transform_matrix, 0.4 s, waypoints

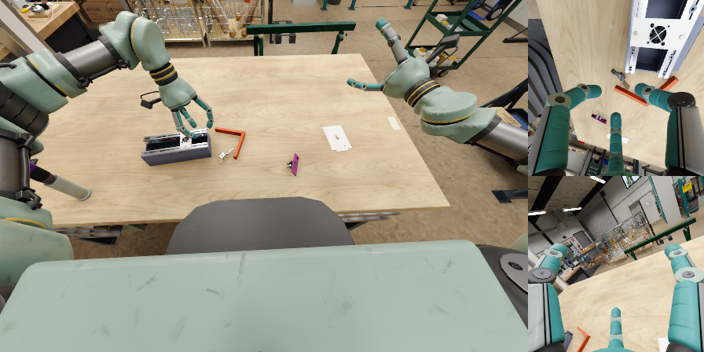R 596 -335 316, 95 31 3, 17 -43 -89, 142, tips 0 -82 146, 71 41 146, -71 41 147. L 511 184 157, -18 -24 -96, 72 63 -29, 53, tips 0 39 146, 28 -16 146, -28 -16 146. Base. Camera 92 -4 572, 49 -2 -87, -5 -100 0
right matrix: 0.258 0.172 0.951 0.596 -0.848 -0.430 0.308 -0.335 0.462 -0.886 0.035 0.316; gripper: 0.142; thumb: 0.000 -0.082 0.146; index: 0.071 0.041 0.146; middle: -0.071 0.041 0.147
left matrix: -0.669 0.722 -0.176 0.511 0.741 0.628 -0.238 0.184 -0.062 -0.290 -0.955 0.157; gripper: 0.053; thumb: 0.000 0.039 0.146; index: 0.028 -0.016 0.146; middle: -0.028 -0.016 0.146
base: 0.000 0.000 0.000

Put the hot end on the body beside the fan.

left matrix: -0.968 0.137 -0.209 0.507 0.194 0.939 -0.284 0.157 0.157 -0.315 -0.936 0.120; thumb: 0.000 0.040 0.146
